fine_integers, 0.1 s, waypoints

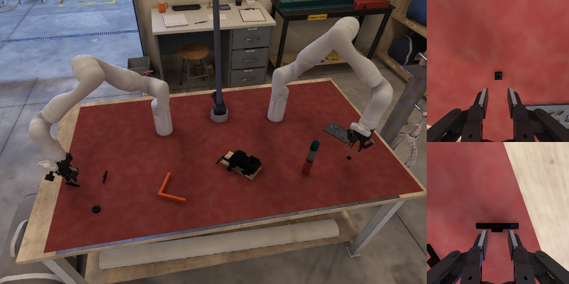R 358 -782 42, 4 2 -100, -41 -91 -3, 32. L 443 601 91, 0 0 -100, -87 -50 0, 31. Camera 1264 -256 1093, -69 12 -71, 17 98 0
35845,-78152,4207,-30446,6463,-492,3197,44253,60116,9105,27151,-15747,-29,3075

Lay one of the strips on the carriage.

35968,-78113,3012,-30429,6497,-617,3142,44310,60069,9190,27152,-15748,-31,3075
